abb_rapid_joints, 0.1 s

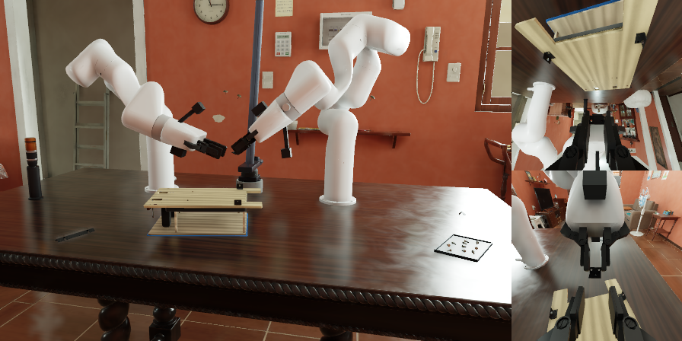R joints 111 -45 -79 146 66 20 -128, 400 -1 216, 0 94 -34, 100 0 0, 32. L joints 64 -25 -42 148 48 41 77, 398 77 233, 0 -77 -64, 100 0 0, 19. Camera 1505 368 386, -96 -22 -19, -22 97 1
T_ROB_R: MoveAbsJ [111.4,-45.0,-79.4,146.3,66.2,19.8,-128.3], vmax, fine, tool0;
T_ROB_R: g_MoveTo 32.3;
T_ROB_L: MoveAbsJ [63.9,-25.0,-42.4,147.5,47.9,41.0,77.0], vmax, fine, tool0;
T_ROB_L: g_MoveTo 19.1;

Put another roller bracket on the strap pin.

T_ROB_R: MoveAbsJ [112.4,-45.9,-79.6,146.2,67.2,18.5,-129.6], vmax, fine, tool0;
T_ROB_L: g_MoveTo 10.3;
